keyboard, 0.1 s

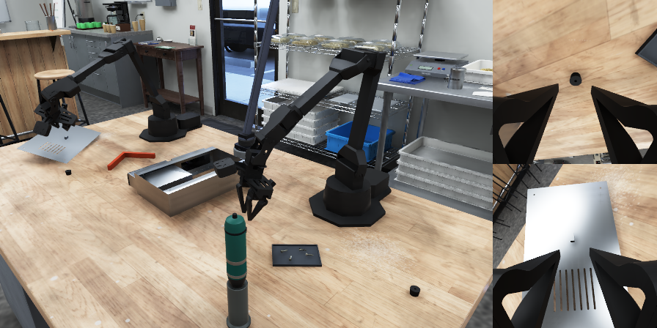R -744 487 1444, -20 78 59, 94 32 -10, 36. L -9 529 854, -25 96 -11, 35 -1 -94, 40. Camera 587, -1 41 91, 100 2 0

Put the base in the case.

R> w1
